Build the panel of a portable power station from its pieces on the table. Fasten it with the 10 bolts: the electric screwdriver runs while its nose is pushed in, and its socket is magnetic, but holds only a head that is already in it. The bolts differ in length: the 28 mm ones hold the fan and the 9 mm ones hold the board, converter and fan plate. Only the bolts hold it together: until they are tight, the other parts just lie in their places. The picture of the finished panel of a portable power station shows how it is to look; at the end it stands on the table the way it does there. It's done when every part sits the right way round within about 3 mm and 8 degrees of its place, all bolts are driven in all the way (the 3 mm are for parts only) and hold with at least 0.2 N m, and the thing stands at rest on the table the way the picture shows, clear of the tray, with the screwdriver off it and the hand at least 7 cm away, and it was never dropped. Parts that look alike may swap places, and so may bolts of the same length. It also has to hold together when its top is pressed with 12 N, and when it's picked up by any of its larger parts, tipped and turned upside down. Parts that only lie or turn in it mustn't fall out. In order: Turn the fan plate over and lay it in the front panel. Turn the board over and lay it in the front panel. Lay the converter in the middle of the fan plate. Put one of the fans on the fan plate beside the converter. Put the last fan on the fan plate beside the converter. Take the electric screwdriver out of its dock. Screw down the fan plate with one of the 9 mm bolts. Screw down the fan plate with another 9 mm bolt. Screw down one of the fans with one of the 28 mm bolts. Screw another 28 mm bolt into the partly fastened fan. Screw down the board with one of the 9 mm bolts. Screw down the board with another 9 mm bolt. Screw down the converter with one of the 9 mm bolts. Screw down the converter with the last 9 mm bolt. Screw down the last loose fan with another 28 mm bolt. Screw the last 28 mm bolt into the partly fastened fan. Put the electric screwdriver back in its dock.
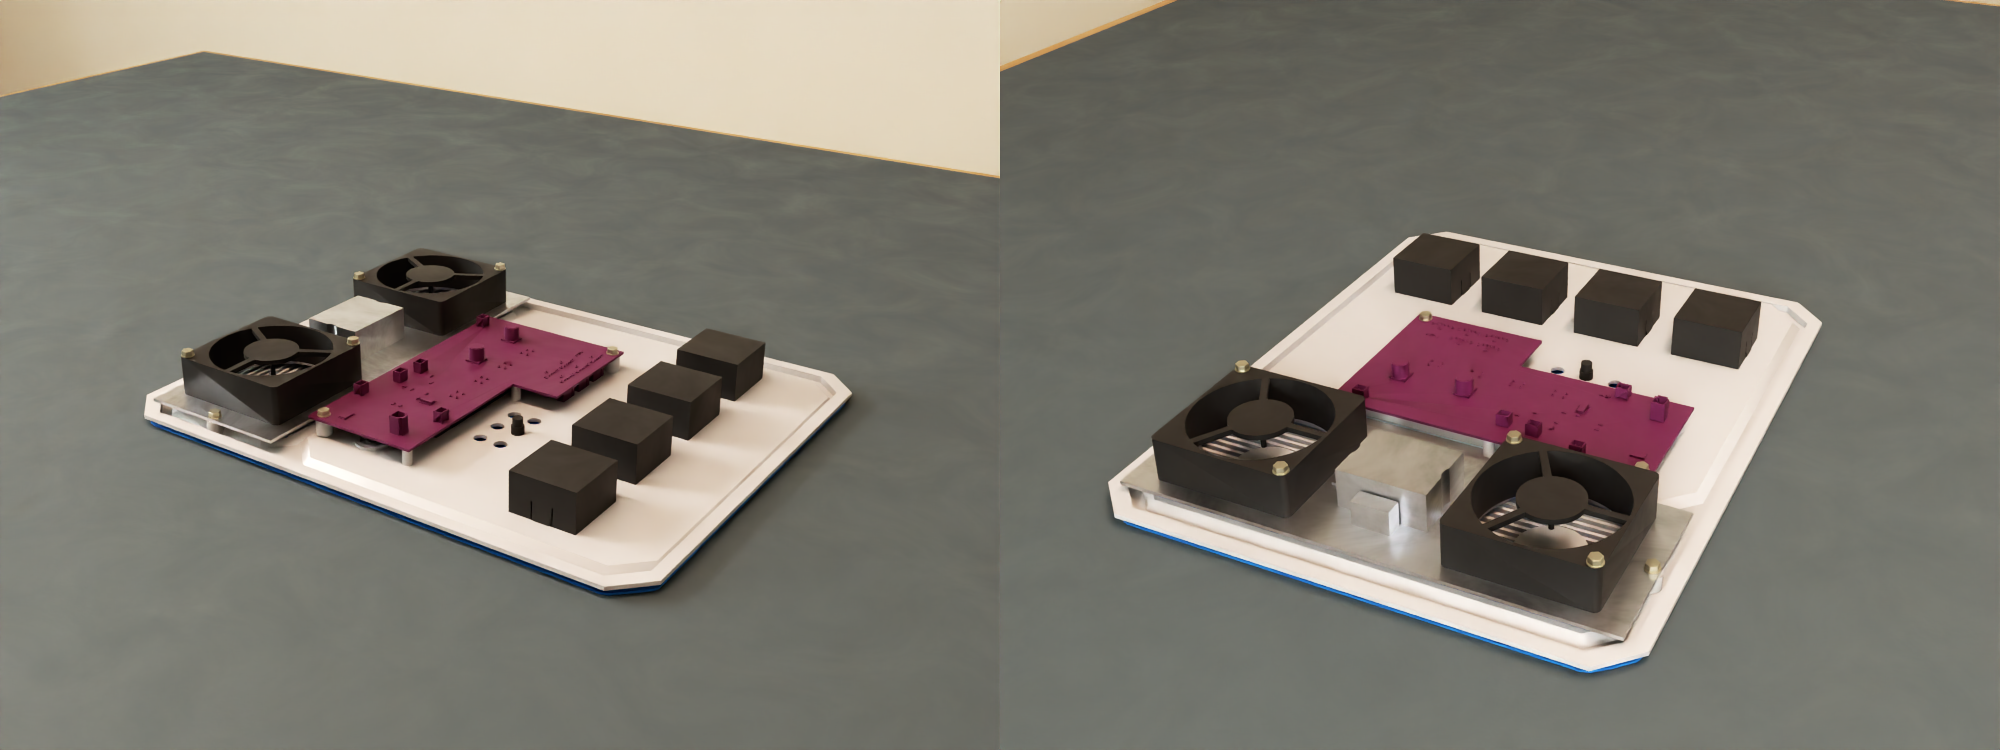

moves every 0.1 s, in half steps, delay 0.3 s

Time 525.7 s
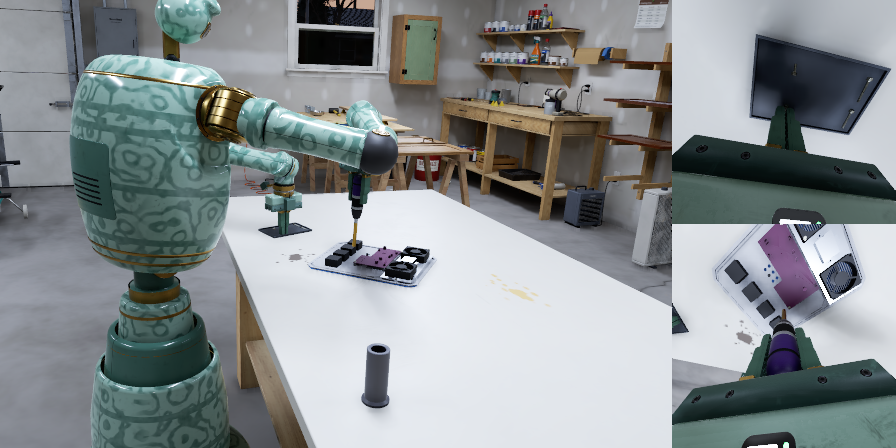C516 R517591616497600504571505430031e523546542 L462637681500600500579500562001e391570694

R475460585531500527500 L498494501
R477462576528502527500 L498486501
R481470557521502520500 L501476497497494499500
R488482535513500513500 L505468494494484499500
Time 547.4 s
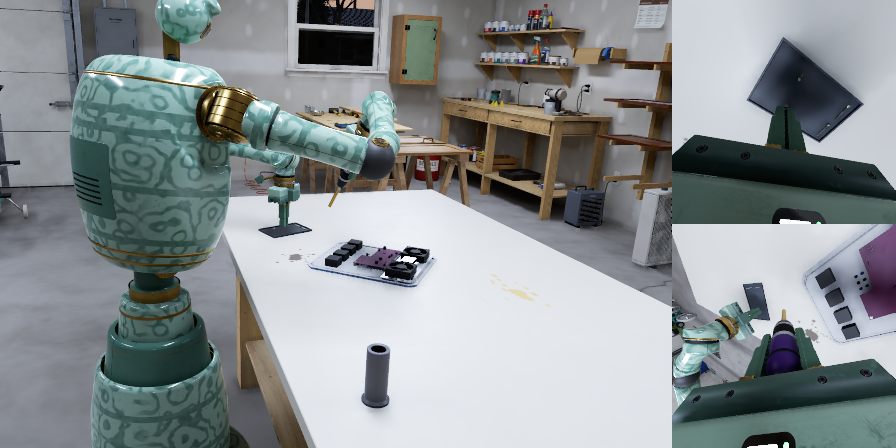C516 R510579644465587536562550439031e523552556 L462631684499600499549501587002e392564697

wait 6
L497500499
L497506499
L497512499
L497518499502498499500
L497520499
L497518499
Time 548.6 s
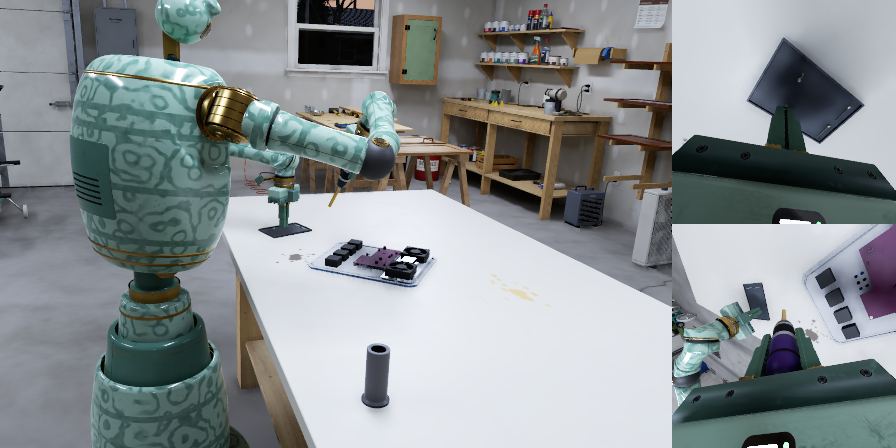C516 R510579644465587536562550439031e523552556 L461632684499600499548501587002e391564697

L497512499
L499508498
L499504498
hold
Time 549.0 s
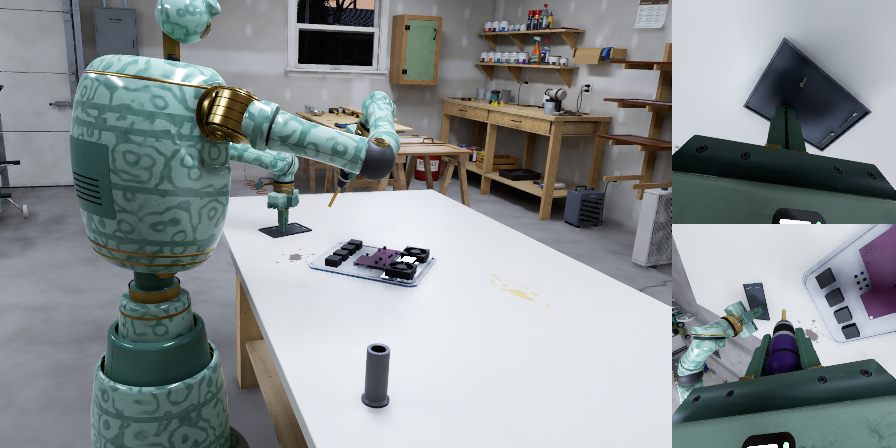C516 R510579644465587536562550439031e523552556 L461636684500600500548500588002e391566696

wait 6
L500500500500500500514
L500500500500500500510
hold
hold
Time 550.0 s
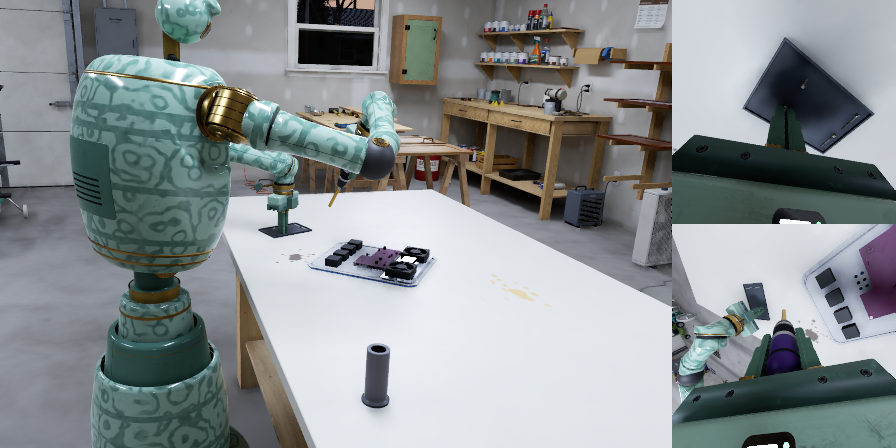C516 R510579644465587536562550439031e523552556 L461637684500600500548500588002e391567696

hold
L497498499
hold
L500492500
L502484499
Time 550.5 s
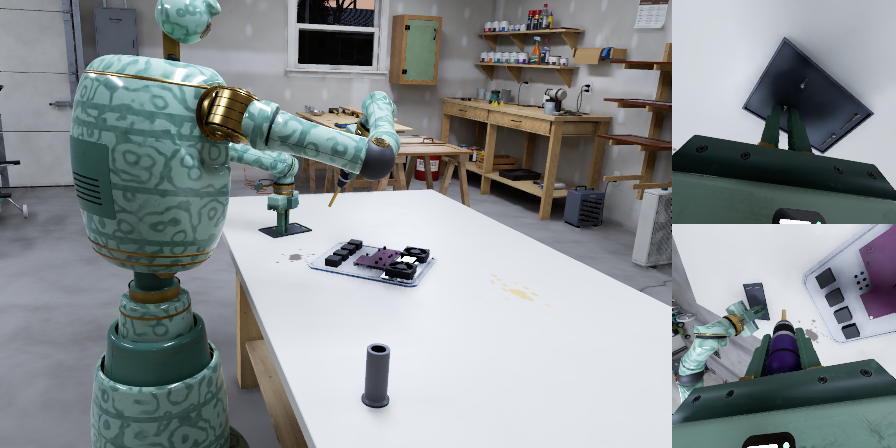C516 R510579644465587536562550439031e523552556 L461637684500600500548500588012e391567695

L499476498
L497474499
L500478500501502502500
L500484500
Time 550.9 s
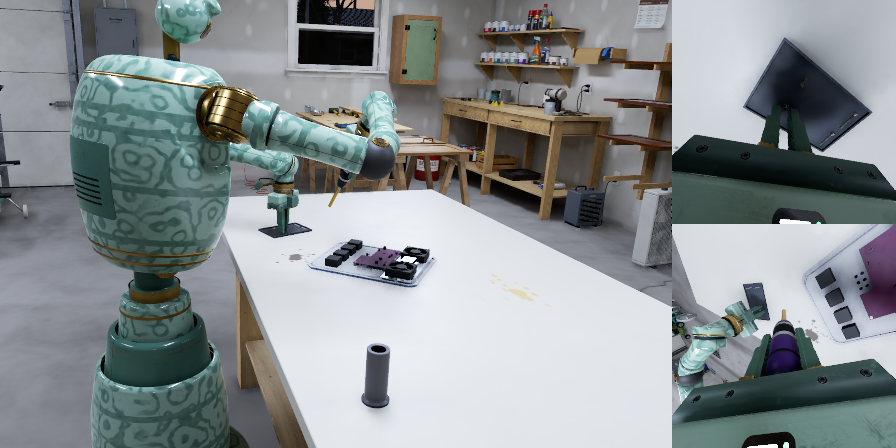C516 R510579644465587536562550439031e523552556 L461636684500600500548500588012e391566696

L500490500
hold
hold
hold
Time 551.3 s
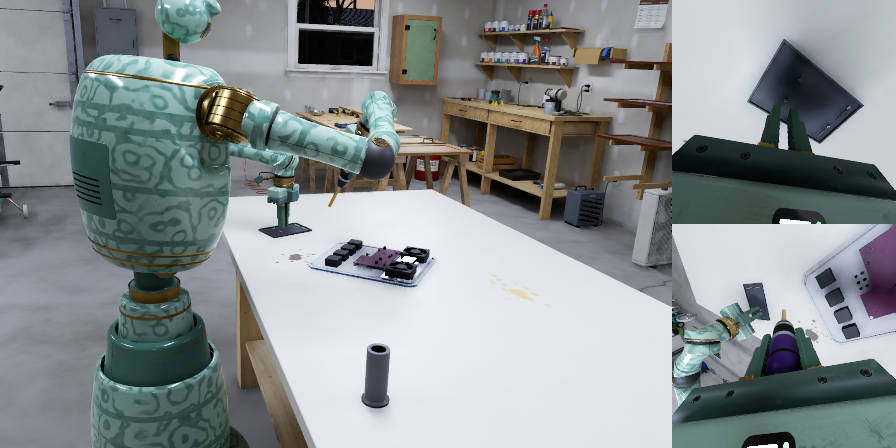C516 R510579645465587536562550439031e523552556 L461632684499600500549500587012e391564697

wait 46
L500502500500498500500
L499508498499496498500
L499514498499492498500
L499520498500490500500
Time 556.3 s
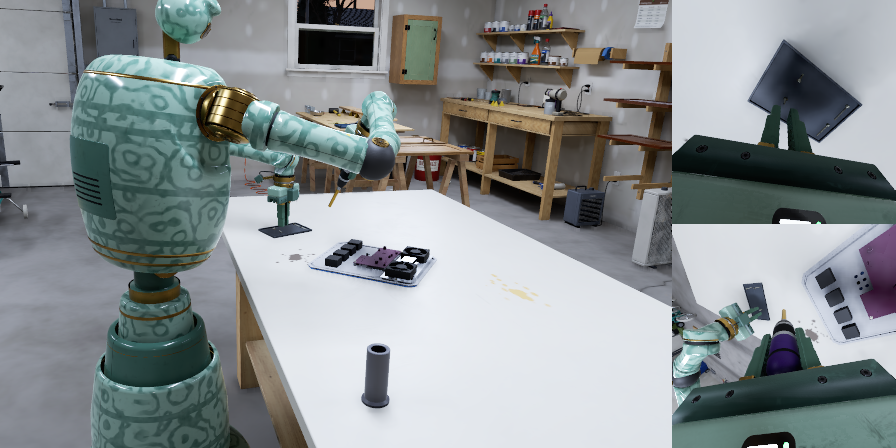C516 R510579644465587536562550439031e523552556 L461631684499600500548500587012e391564697

L499522498502492499500
L499518498
L500510500500498500500
L500506500
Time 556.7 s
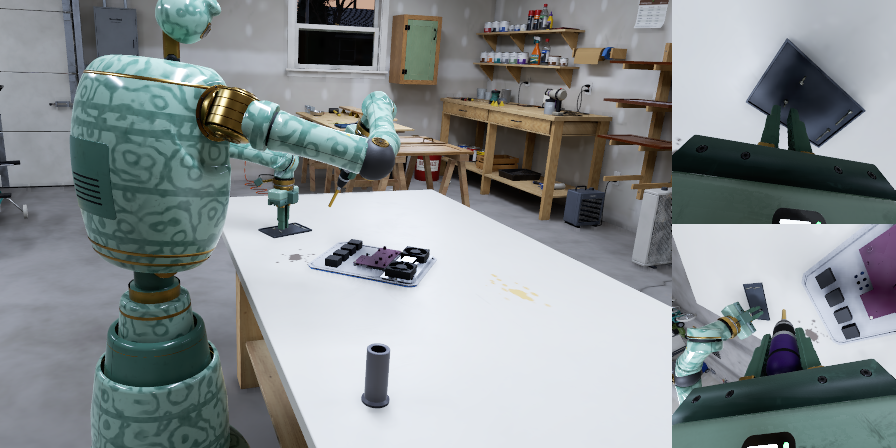C516 R510579645465587536562550439031e523552556 L461634684499600500544501590012e391565696

L499504498
hold
hold
hold
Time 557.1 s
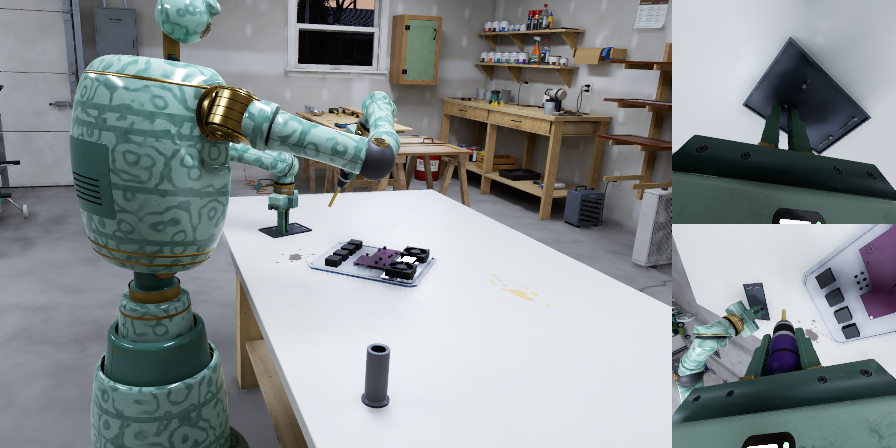C516 R510579644465587536562550439031e523552556 L461637684499600500542500591012e391567695

hold
Le496510498
hold
hold
hold
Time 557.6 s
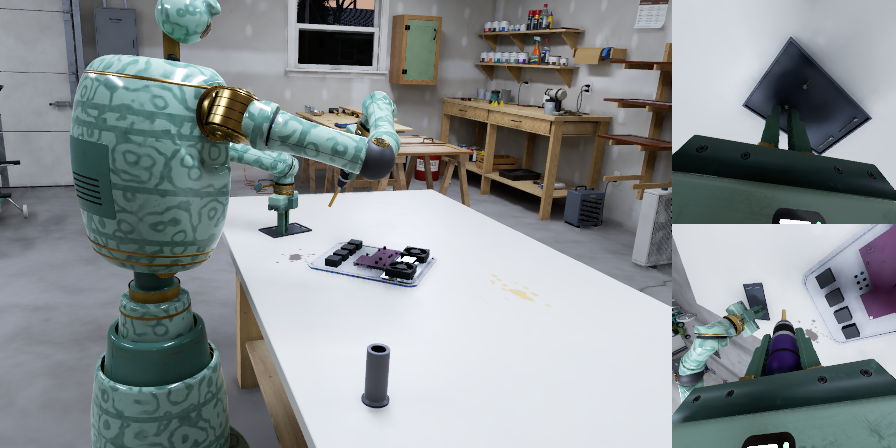C516 R510579644465587536562550439031e523552556 L461637683499600500542500591012e391567695

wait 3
L500500500500500500488
R499496498500502500500
hold
hold
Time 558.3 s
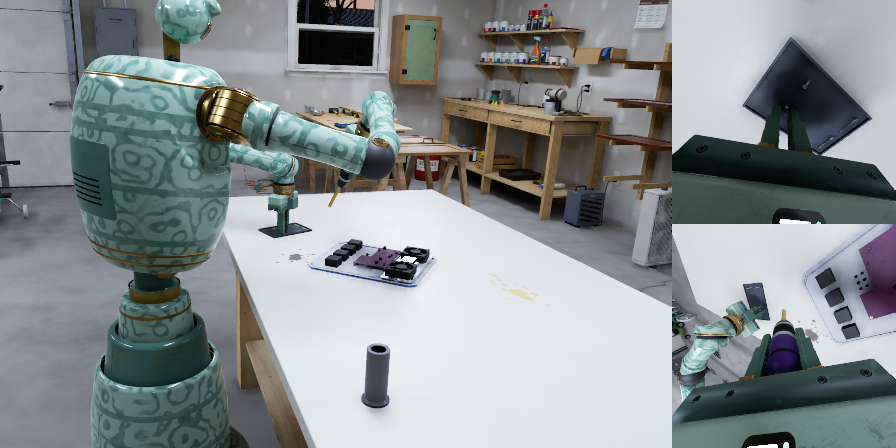C516 R510579644465587536562550439031e523553556 L461637683499600500542500591011e391568695

R500496500
hold
L499498498
L499492498
R499496498 L500484500499498498500
L503472498497494499500
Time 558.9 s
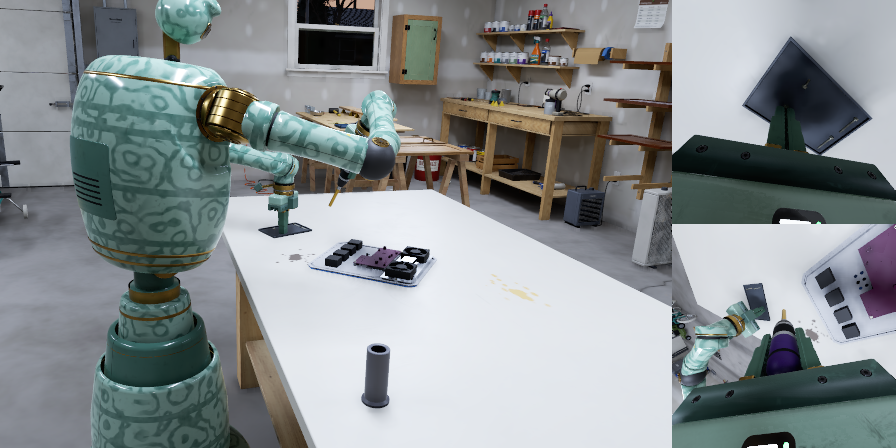C516 R510579644466587536562550439031e523552556 L461637683499600500542500591002e391568695

L505466494494486499500
L512468489489470498500
L519474485482454498500
L523480480477444499500
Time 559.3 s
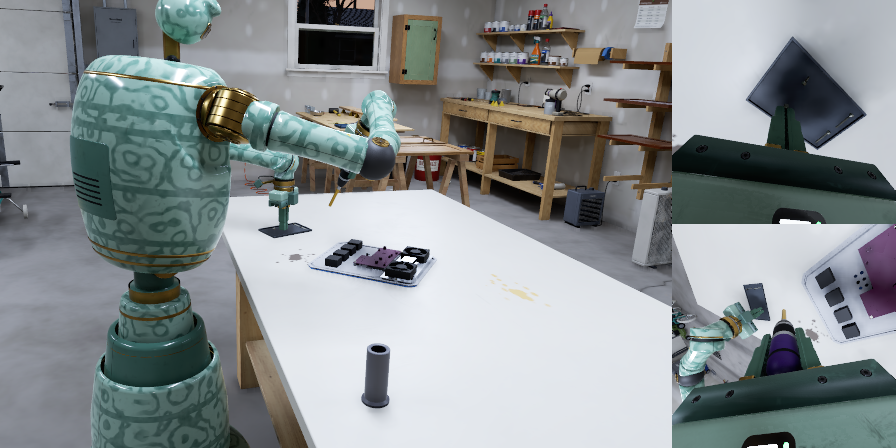C516 R510578644466587536562550439031e523552556 L462633683500600499539501592002e391567696

L526482478477438499500
L526484478476436500500
L525484480475436503500
L525484480473438504500
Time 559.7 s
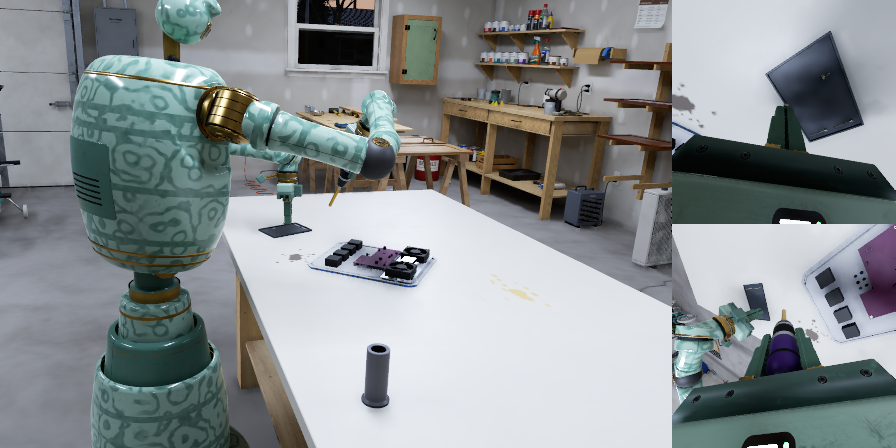C516 R510578644466587536562550439031e523552556 L466628680504599486504514599002e392565696

L525484480473438506500
L525488480471436508500
L527488479472436509500
L527488479471438510500
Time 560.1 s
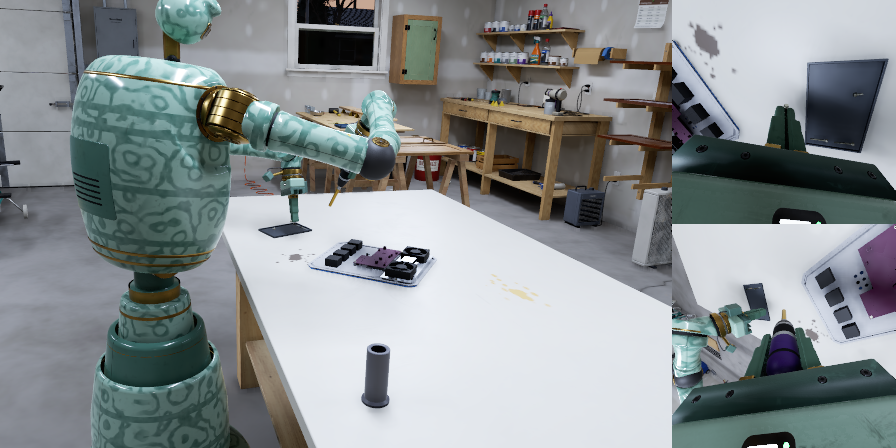C516 R510578644466587536562550439031e523552556 L471625676511596472463530588002e393565696

L525486480469438511500
L525488480470438513500
L526490482470440513500
L526490482469442514500
